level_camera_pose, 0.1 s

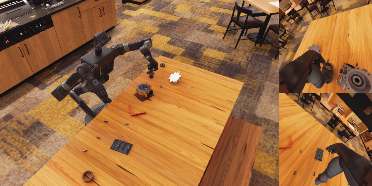R -296 1013 1092, -1 100 0, 84 1 -55, 96, tips 15 -12 123, 21 106 124, 4 106 125, -13 107 122, -28 104 102. L 94 1149 1550, -19 97 -13, -97 -21 -10, 0, tips 18 -35 107, 19 -54 109, 7 -45 63, -10 -43 56, -22 -42 51. Base. Camera 1383, -1 67 74, 100 2 0
R426753523499600500584501445096t500500500i500500500m500500500r500500500l500500500 L523787637481597487403479490000t500500500i500500500m500500500r500500500l500500500 B500500500

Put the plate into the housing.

R426753523499600500583501445096 L515790628487599492402486483000t503478486i505521482m500500501
